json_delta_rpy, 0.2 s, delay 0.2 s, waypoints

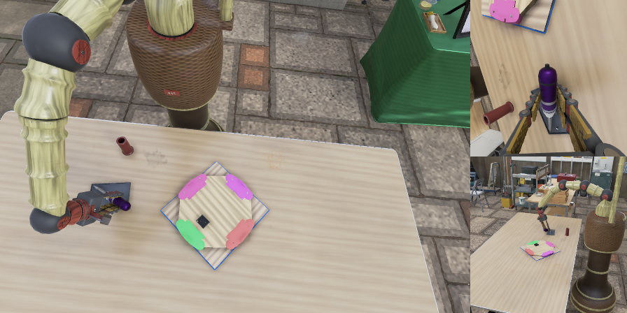R 631 -141 56, -43 16 -89, 86 -24 -46, 34. Base. Camera 858 241 959, -45 4 -89, -7 99 8

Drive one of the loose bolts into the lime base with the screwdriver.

{"arm": {"position": {"x": -1.0, "y": -3.7, "z": 0.1}, "grip": 0.16}, "base": {"forward": -0.1, "left": -0.3, "turn_left": 0.0}}
